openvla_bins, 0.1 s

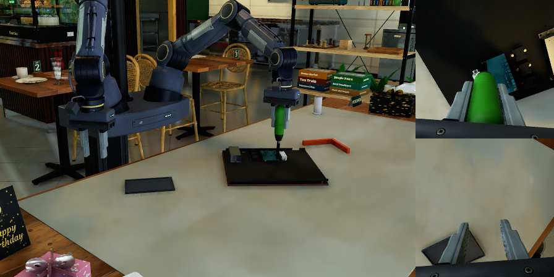R -305 38 1186, -1 95 30, -98 -7 20, 40. L 244 -49 1484, -1 95 30, -90 -14 42, 31. Base. Camera 546, 1 -95 -30

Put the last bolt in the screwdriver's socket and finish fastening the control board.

128 128 128 128 128 128 93 128 128 128 128 128 128 1 128 128 128
